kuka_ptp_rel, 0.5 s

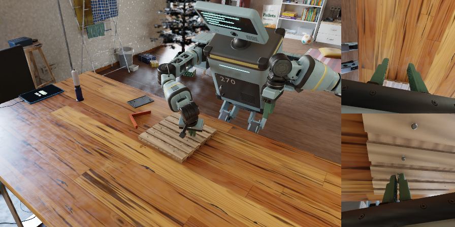R joints 115 7 -95 68 -75 101 42, 486 -38 51, -43 -13 -89, 34 -94 -3, 6. L joints 139 59 -83 116 -71 105 -32, 432 279 267, -1 0 -100, 100 -4 -1, 41. Torso joints 350. Base. Camera 1392 498 818, -68 -51 -53, -60 80 1

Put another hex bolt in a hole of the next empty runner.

R: PTP_REL {A1 -0.49, A2 -0.11, A3 -0.27, A4 -0.47, A5 -0.40, A6 -0.39, A7 -0.43}
R: GRIP(0.2)
